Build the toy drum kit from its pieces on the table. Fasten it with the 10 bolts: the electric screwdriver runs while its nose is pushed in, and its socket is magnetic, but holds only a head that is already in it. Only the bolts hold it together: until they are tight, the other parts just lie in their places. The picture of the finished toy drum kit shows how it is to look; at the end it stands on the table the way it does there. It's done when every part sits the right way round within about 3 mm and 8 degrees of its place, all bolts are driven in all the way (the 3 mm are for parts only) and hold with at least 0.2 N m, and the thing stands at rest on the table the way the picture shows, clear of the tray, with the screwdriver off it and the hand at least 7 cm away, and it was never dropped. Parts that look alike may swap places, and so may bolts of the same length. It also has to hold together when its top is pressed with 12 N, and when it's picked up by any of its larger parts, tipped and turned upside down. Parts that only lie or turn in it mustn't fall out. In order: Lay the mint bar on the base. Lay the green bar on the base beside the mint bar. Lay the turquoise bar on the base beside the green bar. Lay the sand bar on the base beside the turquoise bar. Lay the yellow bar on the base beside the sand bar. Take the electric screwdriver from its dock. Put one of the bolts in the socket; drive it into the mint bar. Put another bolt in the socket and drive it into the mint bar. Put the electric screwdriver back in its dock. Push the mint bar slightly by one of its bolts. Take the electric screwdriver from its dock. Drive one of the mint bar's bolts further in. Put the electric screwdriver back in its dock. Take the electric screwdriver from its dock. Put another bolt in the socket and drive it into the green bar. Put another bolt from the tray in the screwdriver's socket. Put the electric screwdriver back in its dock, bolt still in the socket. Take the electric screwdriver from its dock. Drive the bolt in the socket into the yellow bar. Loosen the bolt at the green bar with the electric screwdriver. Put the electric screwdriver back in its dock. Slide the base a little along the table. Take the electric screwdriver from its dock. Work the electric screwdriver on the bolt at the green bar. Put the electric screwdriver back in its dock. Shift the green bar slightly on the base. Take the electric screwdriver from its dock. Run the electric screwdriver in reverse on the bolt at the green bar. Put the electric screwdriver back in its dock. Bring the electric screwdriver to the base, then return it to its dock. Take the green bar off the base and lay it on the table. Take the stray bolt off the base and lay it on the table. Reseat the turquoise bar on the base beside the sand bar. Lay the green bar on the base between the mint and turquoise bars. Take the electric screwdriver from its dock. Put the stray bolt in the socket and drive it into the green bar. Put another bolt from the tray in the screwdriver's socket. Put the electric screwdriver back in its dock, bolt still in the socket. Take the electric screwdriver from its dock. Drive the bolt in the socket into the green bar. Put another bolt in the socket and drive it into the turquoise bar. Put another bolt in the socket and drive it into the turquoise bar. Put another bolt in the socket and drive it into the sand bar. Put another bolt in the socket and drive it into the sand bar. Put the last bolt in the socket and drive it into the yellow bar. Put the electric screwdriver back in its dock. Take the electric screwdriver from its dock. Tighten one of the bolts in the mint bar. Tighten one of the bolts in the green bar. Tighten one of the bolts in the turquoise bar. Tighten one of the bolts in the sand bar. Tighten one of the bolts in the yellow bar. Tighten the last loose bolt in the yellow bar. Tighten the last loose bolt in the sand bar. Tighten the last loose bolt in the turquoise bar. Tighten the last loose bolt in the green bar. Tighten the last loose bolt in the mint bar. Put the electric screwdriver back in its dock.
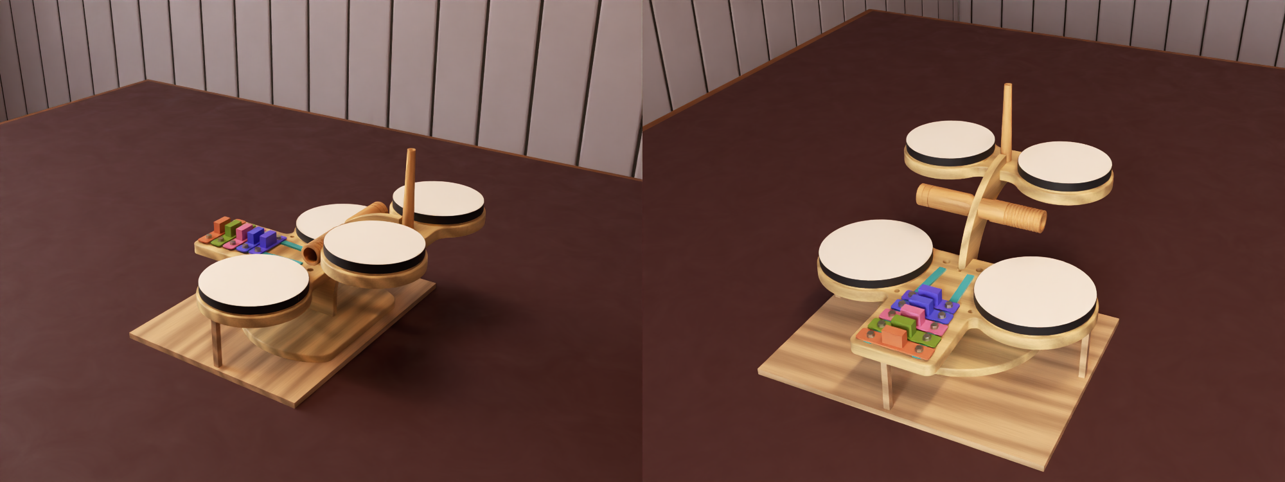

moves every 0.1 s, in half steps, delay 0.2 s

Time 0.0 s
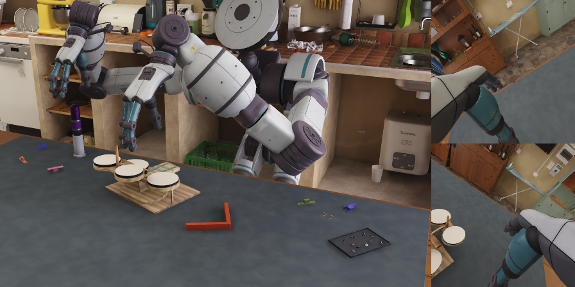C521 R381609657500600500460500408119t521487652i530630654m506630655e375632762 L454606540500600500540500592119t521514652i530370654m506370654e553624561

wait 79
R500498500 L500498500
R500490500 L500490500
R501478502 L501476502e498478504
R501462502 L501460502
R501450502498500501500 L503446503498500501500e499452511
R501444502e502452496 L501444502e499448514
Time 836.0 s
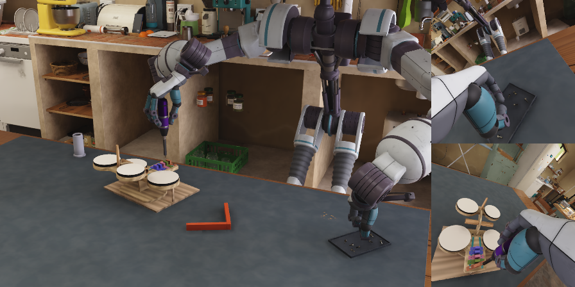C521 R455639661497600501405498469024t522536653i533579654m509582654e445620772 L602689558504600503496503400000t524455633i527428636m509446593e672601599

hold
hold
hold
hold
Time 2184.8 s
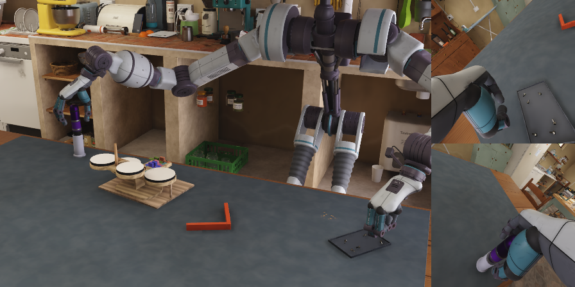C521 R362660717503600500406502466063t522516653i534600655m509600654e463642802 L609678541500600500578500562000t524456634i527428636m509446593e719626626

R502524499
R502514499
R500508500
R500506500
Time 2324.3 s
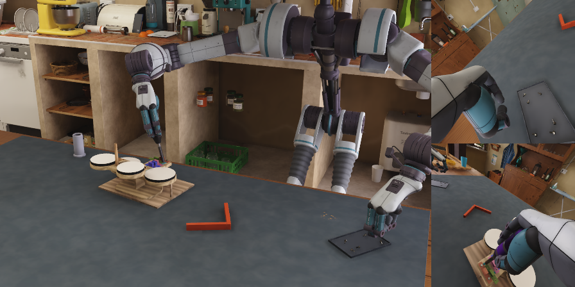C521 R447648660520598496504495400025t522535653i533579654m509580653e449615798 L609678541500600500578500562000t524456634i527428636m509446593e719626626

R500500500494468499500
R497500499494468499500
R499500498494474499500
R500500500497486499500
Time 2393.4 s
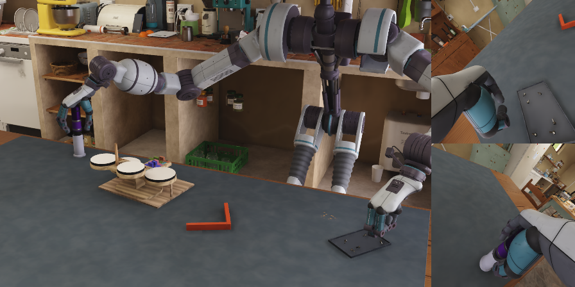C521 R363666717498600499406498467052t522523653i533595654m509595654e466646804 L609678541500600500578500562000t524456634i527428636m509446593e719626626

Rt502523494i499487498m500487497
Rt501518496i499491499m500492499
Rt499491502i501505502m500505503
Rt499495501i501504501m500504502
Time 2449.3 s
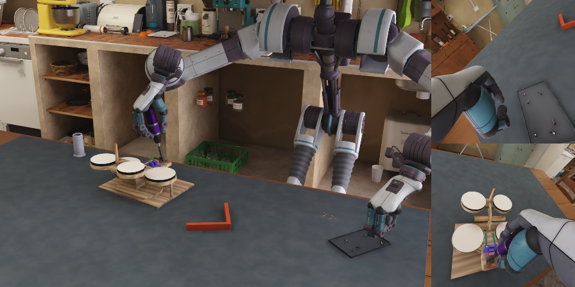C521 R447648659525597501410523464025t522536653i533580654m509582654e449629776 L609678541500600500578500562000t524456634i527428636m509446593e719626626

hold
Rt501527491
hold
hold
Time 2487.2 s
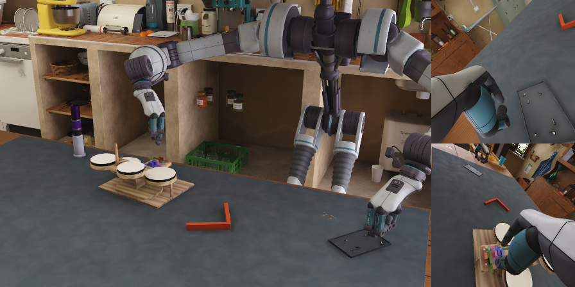C521 R446656663500600500536500407013t521535653i523582655m508554593e447608798 L609678540500600500578500563000t524456634i527428636m509446593e719626626

Re493458504
Re495466503
Re495470503
Re497472502
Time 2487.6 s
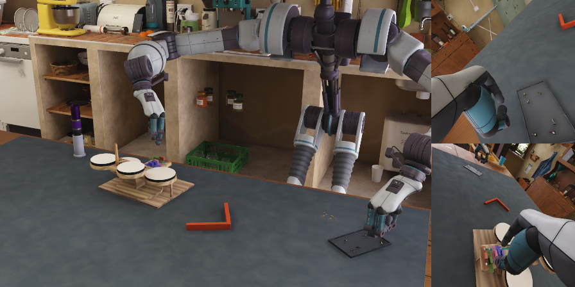C521 R447656663500600500536500407013t521535653i523582655m508554593e445600798 L609678541500600500578500562000t524456634i527428636m509446593e719626626

hold
Re497476502
R501504502500500500500
Re498476501
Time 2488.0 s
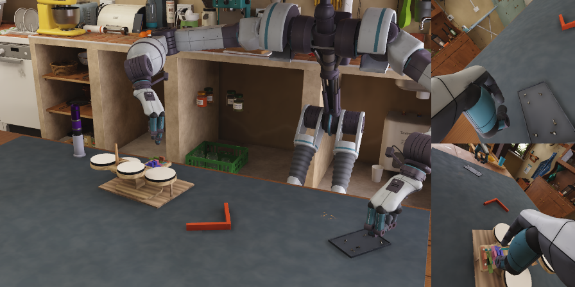C521 R447657664500600500536500407013t521535653i523582655m508554593e445595798 L609679541500600500578500562000t524456634i527428636m509446593e719626626

hold
Re497482499
hold
Re498482501
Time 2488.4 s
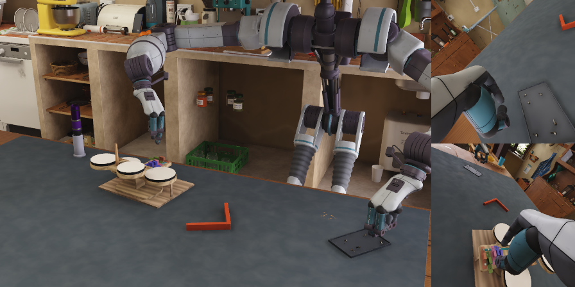C521 R447657664500600500536500407013t521535653i523582655m508554593e444592798 L609679541500600500578500562000t524456634i527428636m509446593e719626626

hold
Re499486498
hold
hold
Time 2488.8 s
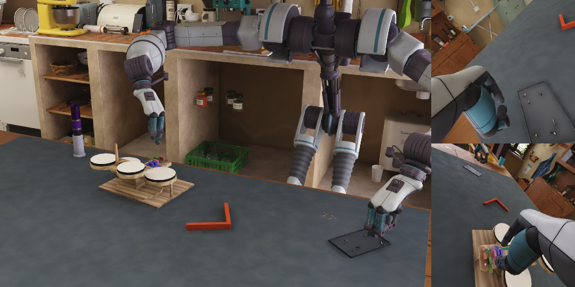C521 R447656664500600500536500407013t521535653i523582655m508554593e444589798 L609678541500600500578500562000t524456634i527428636m509446593e719626626

Re499490498
hold
Re497486499
hold
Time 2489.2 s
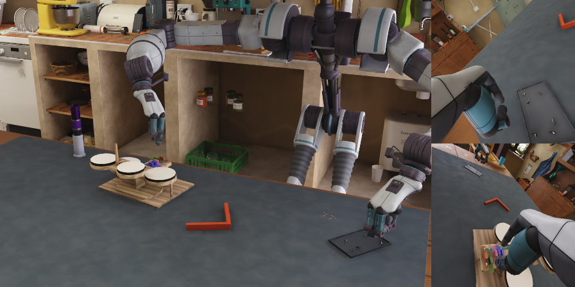C521 R446656663500600500536500407013t521535653i523582655m508554593e444587798 L609678540500600500578500563000t524456634i527428636m509446593e719625626

hold
Re500486500
Le500502500
Re499488498
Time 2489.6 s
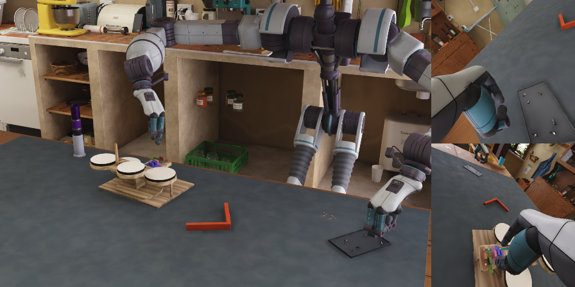C521 R447656664500600500536500407013t521535653i523582655m508554593e444586798 L609678541500600500578500562000t524456634i527428636m509446593e719625626

Le502508499
Re499482498
Le500510500
Re499482498
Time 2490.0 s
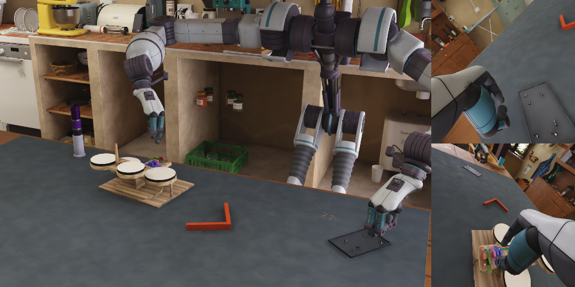C521 R447657664500600500536500407013t521535653i523582655m508554593e443585797 L609679541500600501578499562000t524456634i527428636m509446593e719626626

Le502512499
Re500488500
Le502512499
Re500488500
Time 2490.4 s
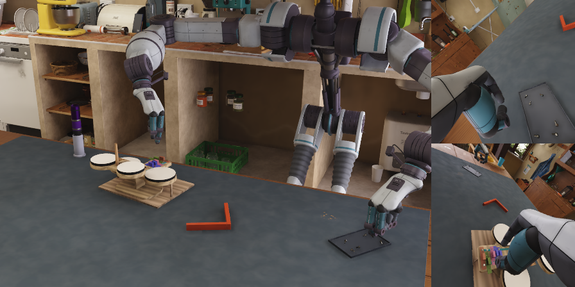C521 R447657664500600500536500407013t521535653i523582655m508554593e443584797 L609679541500600501578500562000t524456634i527428636m509446593e719626626

Le500512500
Re500490500
R505512504503496501500
R506500494502488503500
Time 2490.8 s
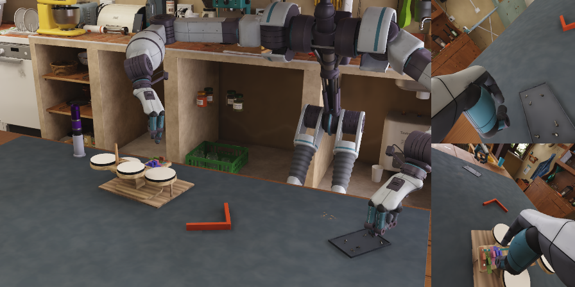C521 R447657664500600500536500407013t521535653i523582655m508554593e443584797 L609679541500600500578500562000t524456634i527428636m509446593e719626626

R515514493510476508500
R521510485513460513500
R526512481518446517500
R531516478522438520500
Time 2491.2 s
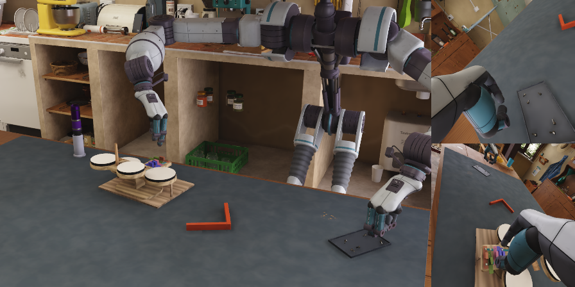C521 R449657662494600504551507414013t521535653i523582655m508554593e442584791 L609678541500600500578500563000t524456634i527428636m509446593e719625626

R530520479523438521500
R527526483519446519500e490506416
R519530488513460513500
R510530494510476508500
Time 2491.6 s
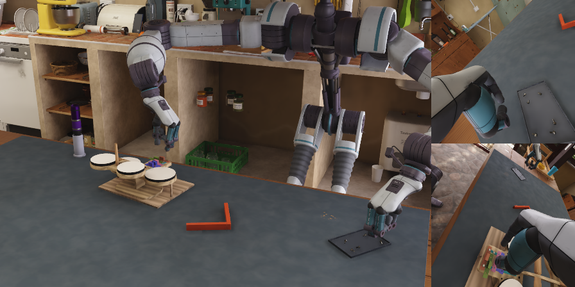C521 R454662658475596511581527448013t521535653i523582655m508554593e439586774 L609678540500600500578500563000t524456634i527428636m509446593e719625626

R504528500505490504500
R502518499
R500510500
hold
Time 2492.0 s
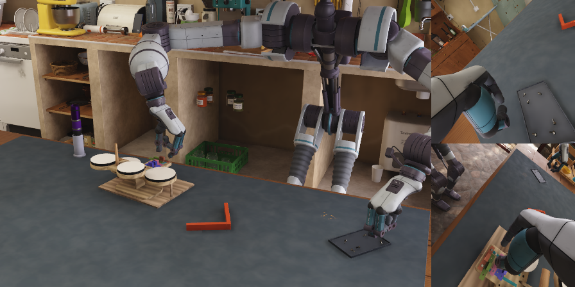C521 R455667658472595512584531455013t521535653i523582655m508554593e439587768 L609678541500600500578500562000t524456634i527428636m509446593e719625626

R500500500
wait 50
R500502500t500498500i500502500
R500506500
R500512500
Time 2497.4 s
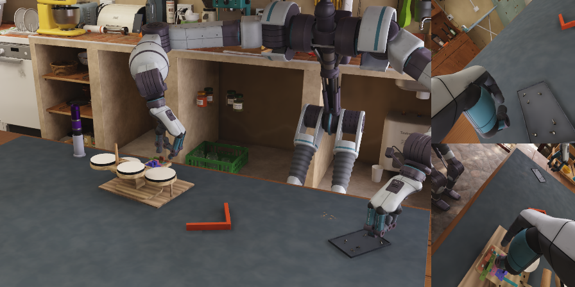C521 R455667658472595512584531455013t521535653i523582655m508554593e439588768 L609678541500600500578500563000t524456634i527428636m509446593e719625626

R503518501
R503520501
R503520501
R503518501
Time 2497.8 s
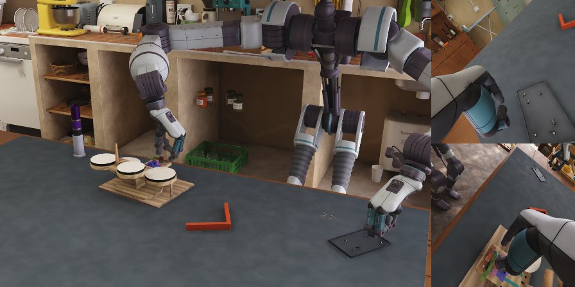C521 R455670658472595512584531455016t521533653i523584655m508554593e439589768 L609678541500600500578500563000t524456634i527428636m509446593e719625626

R501516502
R500510500
R500508500
hold
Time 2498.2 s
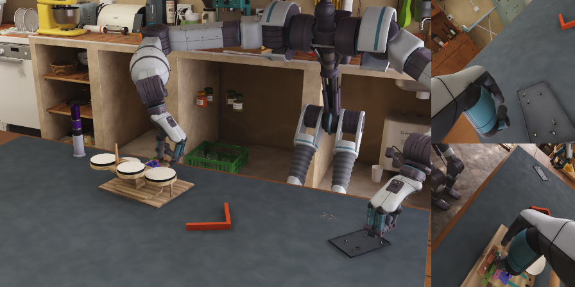C521 R456673658472595512584531455016t521533653i523584655m508554593e439590768 L609678541500600500578500562000t524456634i527428636m509446593e719625626

hold
hold
hold
hold
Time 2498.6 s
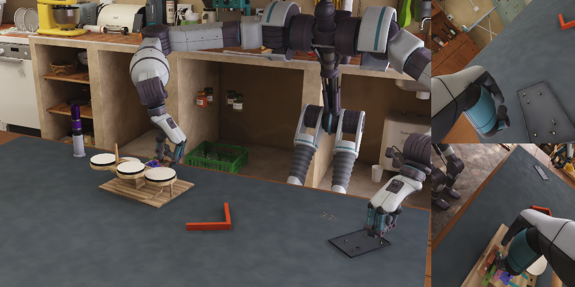C521 R456674658472595512584531455016t521533653i523584655m508554593e439590768 L609678541500600500578500563000t524456634i527428636m509446593e719625626

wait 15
R500502500
R502502499
R502504499
R499504498
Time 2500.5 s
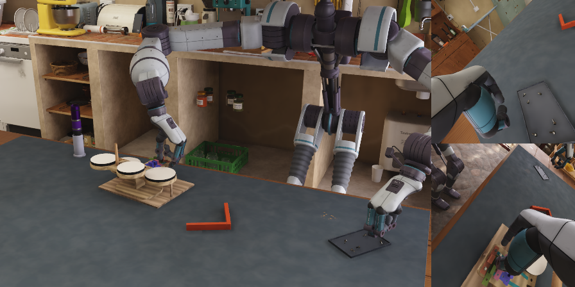C521 R456674658472595512584531455016t521533653i523584655m508554593e439590768 L609678541500600500578500562000t524456634i527428636m509446593e719625626

R499504498
R500504500
hold
hold
